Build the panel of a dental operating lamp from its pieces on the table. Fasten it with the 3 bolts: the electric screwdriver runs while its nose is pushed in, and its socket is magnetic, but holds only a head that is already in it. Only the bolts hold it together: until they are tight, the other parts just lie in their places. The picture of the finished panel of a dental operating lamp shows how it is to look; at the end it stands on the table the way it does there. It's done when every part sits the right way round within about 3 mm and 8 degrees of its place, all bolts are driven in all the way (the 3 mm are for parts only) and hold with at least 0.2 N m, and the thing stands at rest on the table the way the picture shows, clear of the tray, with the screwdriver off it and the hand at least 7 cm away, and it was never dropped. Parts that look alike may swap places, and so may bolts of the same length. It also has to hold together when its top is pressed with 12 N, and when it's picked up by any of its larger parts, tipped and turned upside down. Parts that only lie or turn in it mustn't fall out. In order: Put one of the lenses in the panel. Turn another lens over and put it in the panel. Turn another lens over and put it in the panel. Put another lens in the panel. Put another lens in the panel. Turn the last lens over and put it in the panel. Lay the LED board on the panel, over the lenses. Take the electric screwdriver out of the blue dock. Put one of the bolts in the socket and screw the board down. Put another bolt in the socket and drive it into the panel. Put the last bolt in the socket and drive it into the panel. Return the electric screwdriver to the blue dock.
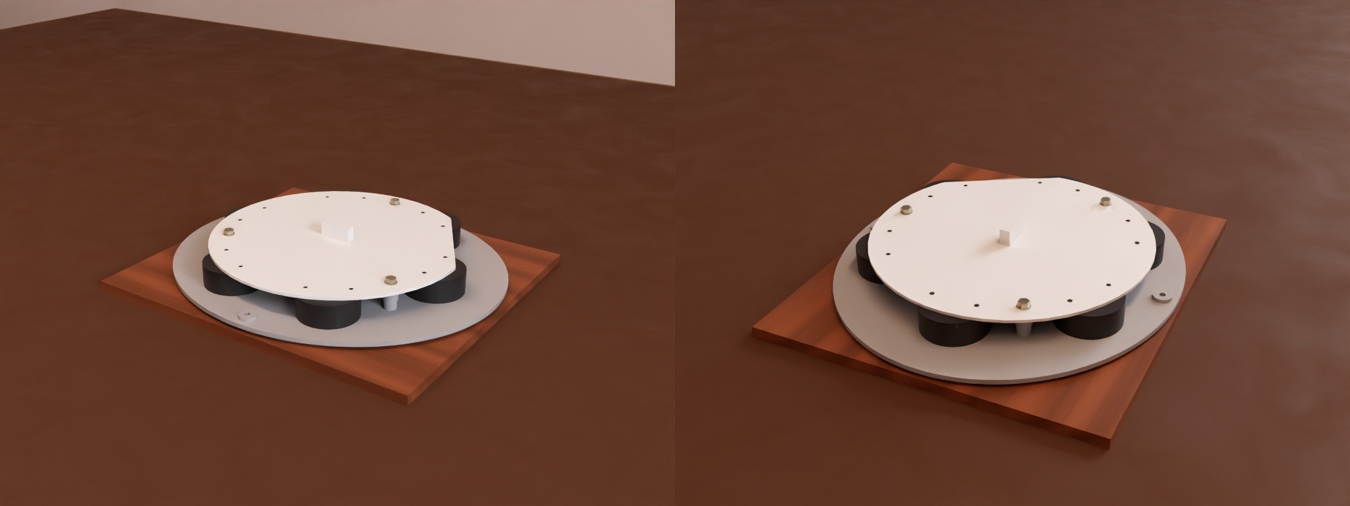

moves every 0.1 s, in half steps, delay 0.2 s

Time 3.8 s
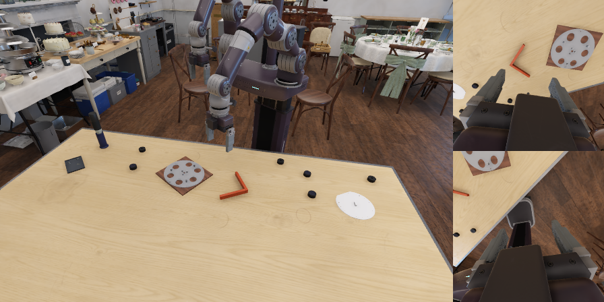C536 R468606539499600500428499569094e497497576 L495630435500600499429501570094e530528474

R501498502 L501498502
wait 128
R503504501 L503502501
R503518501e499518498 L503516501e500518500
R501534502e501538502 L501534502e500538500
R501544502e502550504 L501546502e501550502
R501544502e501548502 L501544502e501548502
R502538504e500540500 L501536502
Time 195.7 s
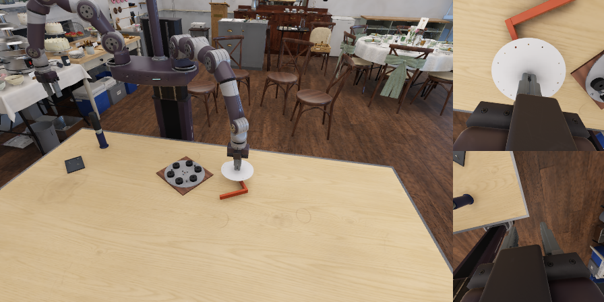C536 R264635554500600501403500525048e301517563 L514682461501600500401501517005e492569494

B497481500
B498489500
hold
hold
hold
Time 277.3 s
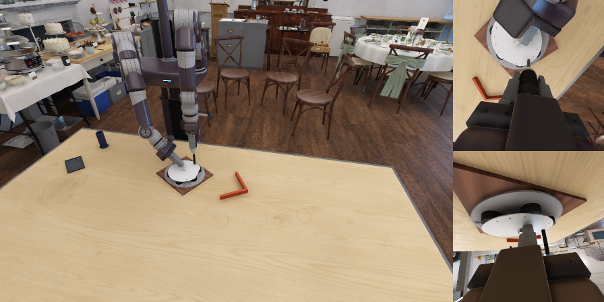C536 R448687471565574485522501598000e397583509 L463659477500600499495501600037e462534495

L497488503
L497484503
L499484503
hold
hold
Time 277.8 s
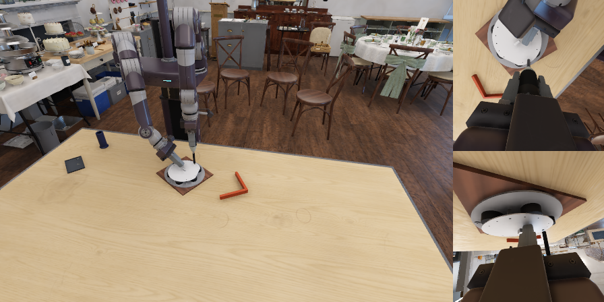C536 R448687471565574485521501598000e397583509 L462657477500600499493501600037e461532496

hold
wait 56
R499492503 L499490503
R498480501498500501514 L499482503
R490462498494494500508 L499468503
R479454496486484504500 L497456503
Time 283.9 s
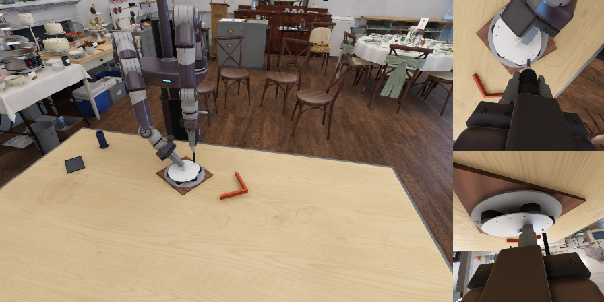C536 R448687471565575485521501598000e397583509 L463656477500600500493501600037e461532496

R464462487476470506500 L497458503
R453482481467458510500 L496470502
R442496477460450513500 L498486501
R436500477458448513500
R432502479458446513500 L499496503
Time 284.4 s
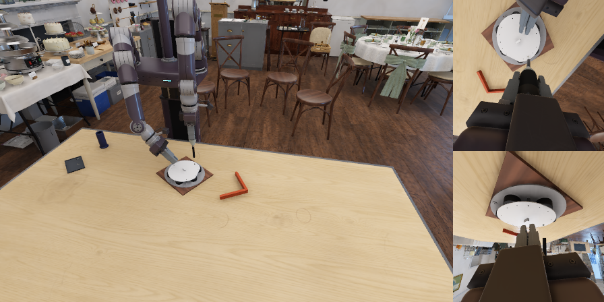C536 R439679466564575486492525596006e390575506 L462648477500600499493501600037e461525500

R432502483458446513500
R429502486458446513500
R428502489460446513500
R426504490461444514500
R425504493461444514500
